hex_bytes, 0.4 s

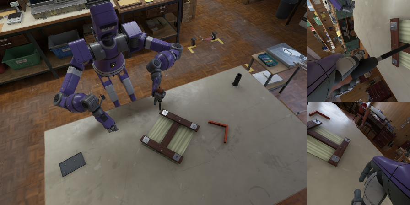R -303 948 544, 0 100 0, 75 0 -66, 11, tips 18 29 106, 18 66 108, 6 43 74, -10 40 66. L 34 808 639, 73 35 -58, 65 -12 75, 0, tips 65 -96 79, 22 -33 77, 6 -29 71, -11 -29 68. Base. Camera 1119, -4 79 61, 100 5 0

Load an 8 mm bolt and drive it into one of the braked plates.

800800800800800800E41800800800800800800800800800800800800800800800800800800FFF8008008008008008008008008008008008006EE509726
